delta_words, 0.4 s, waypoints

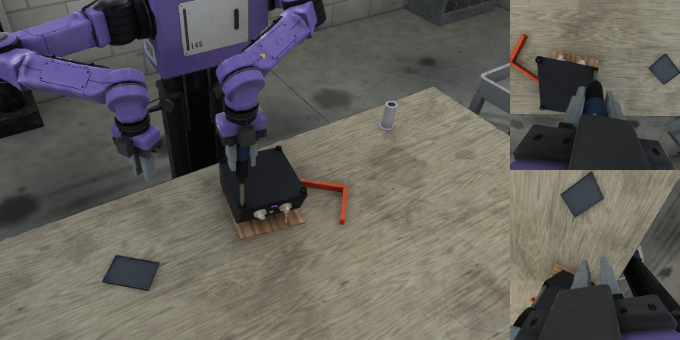R -241 687 735, 1 100 1, -86 0 51, 20. L -23 657 736, 0 100 0, -94 0 -33, 34. Base. Camera 919, 1 68 73, 100 -1 0

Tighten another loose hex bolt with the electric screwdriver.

R up 1 away 1 tipaway 1 L down 3 away 1 tipaway 0 close 34 B500500501
